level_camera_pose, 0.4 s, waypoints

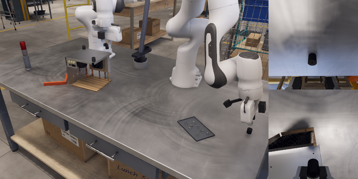R -157 410 1284, 0 100 0, 81 0 -58, 19. L 492 580 794, 21 97 -14, 58 0 81, 38. Camera 1408, 0 48 88, 100 0 0
R461603571500600500581500442019 L623645448521597486558500581038

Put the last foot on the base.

R461603571500600500581500442000 L623646448521597485558500581038
